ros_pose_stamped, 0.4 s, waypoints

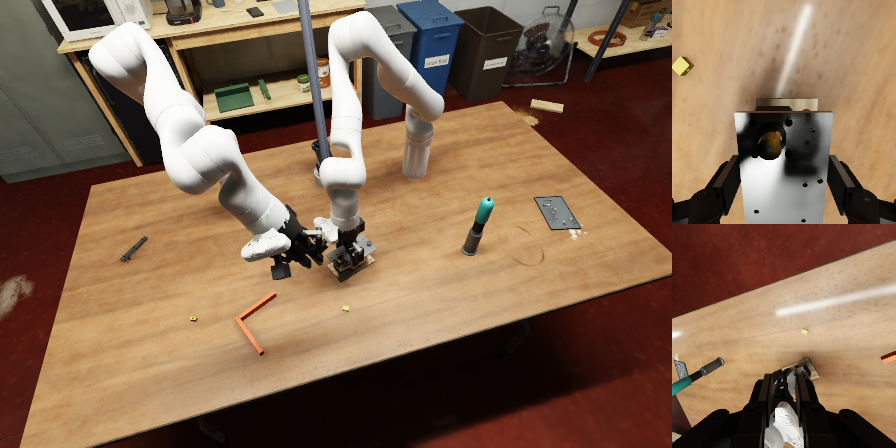R 569 -160 320, 4 40 -92, -25 -89 -40, 21. L 411 -41 79, 0 0 -100, -95 -32 0, 72. Camera 1001 -186 923, -64 13 -76, 26 96 -5
right_pose: {position: {x: 0.5689, y: -0.1597, z: 0.3198}, orientation: {x: -0.971, y: 0.125, z: 0.007, w: 0.205}}
right_gripper: {position: 0.0210}
left_pose: {position: {x: 0.4113, y: -0.0413, z: 0.0790}, orientation: {x: 0.813, y: -0.582, z: -0.001, w: 0.002}}
left_gripper: {position: 0.0716}

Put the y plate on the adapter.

right_pose: {position: {x: 0.5689, y: -0.1598, z: 0.3199}, orientation: {x: -0.971, y: 0.125, z: 0.007, w: 0.204}}
left_pose: {position: {x: 0.4115, y: -0.0408, z: 0.0761}, orientation: {x: 0.814, y: -0.581, z: -0.001, w: 0.001}}
left_gripper: {position: 0.0616}
